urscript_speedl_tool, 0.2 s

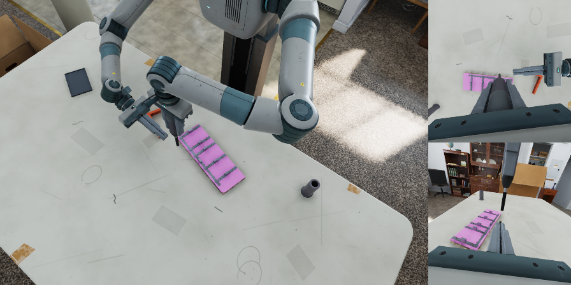R -164 935 524, 76 30 -57, -60 2 -80, 2. L -106 796 477, 0 100 1, -80 0 60, 37. Base. Camera 1056, 3 88 47, 100 -3 0

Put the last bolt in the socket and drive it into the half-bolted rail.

speedl(in_tool([0.022, 0.006, 0.128, 0.01, 0.08, -0.06]), a=5) # right
rq_move(255) # right
speedl(in_tool([0.000, 0.000, 0.000, 0.00, 0.00, 0.00]), a=5) # left
rq_move(254) # left
set_base([0.000, 0.000, 0.00])
